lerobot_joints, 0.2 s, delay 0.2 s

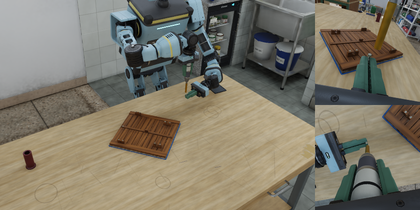R joints 107 25 -78 106 -90 101 80, 439 -71 284, 1 0 -100, 2 -100 0, 31. L joints 46 20 -48 90 -75 45 -74, 449 -61 128, 5 -99 -16, -100 -5 0, 2. Torso joints 461. Base. Camera 1628 -1096 1143, -67 47 -57, 56 83 3
{"right_j1.pos": 107.2, "right_j2.pos": 24.6, "right_j3.pos": -78.0, "right_j4.pos": 105.7, "right_j5.pos": -90.2, "right_j6.pos": 101.2, "right_j7.pos": 79.9, "right_grip.pos": 28, "left_j1.pos": 46.3, "left_j2.pos": 20.2, "left_j3.pos": -47.5, "left_j4.pos": 90.3, "left_j5.pos": -74.7, "left_j6.pos": 45.1, "left_j7.pos": -74.3, "left_grip.pos": 2, "t1.pos": 460.9, "forward.pos": 0.0, "left.pos": 0.0, "turn_left.pos": 0.0}

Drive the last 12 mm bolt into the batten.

{"right_j1.pos": 107.0, "right_j2.pos": 24.6, "right_j3.pos": -78.2, "right_j4.pos": 105.1, "right_j5.pos": -90.7, "right_j6.pos": 100.8, "right_j7.pos": 79.3, "right_grip.pos": 1, "left_j1.pos": 46.3, "left_j2.pos": 20.3, "left_j3.pos": -47.5, "left_j4.pos": 90.3, "left_j5.pos": -74.7, "left_j6.pos": 45.1, "left_j7.pos": -74.3, "left_grip.pos": 0, "t1.pos": 461.0, "forward.pos": 0.1, "left.pos": 0.0, "turn_left.pos": 0.0}
